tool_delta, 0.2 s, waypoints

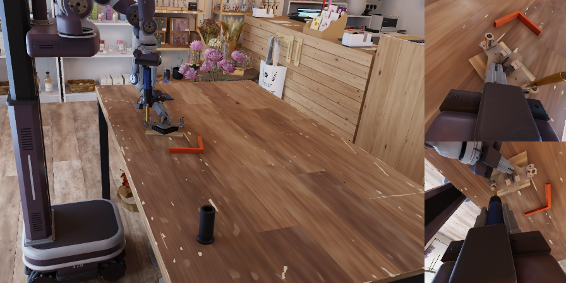R -227 450 1574, 0 100 2, 99 0 -15, 34. L -159 614 1631, 61 57 -55, -66 0 -75, 4. Base. Camera 1426, 3 40 91, 100 -7 0

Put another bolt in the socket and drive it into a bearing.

R500501504500500501490 L496501501500499501503 B500501500
